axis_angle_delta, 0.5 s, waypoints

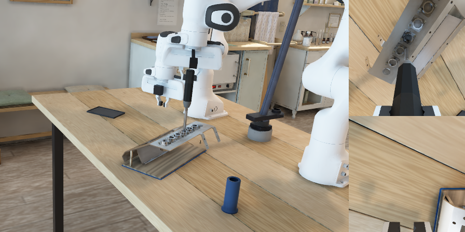R 371 -200 130, 0 1 -100, -42 91 0, 13. L 434 49 302, 0 -2 -100, 84 -54 1, 28. Camera 1229 1119 595, -54 -78 -31, -83 55 8

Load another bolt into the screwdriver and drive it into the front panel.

left position: 0.0 0.1 -0.3; gripper: 0.0
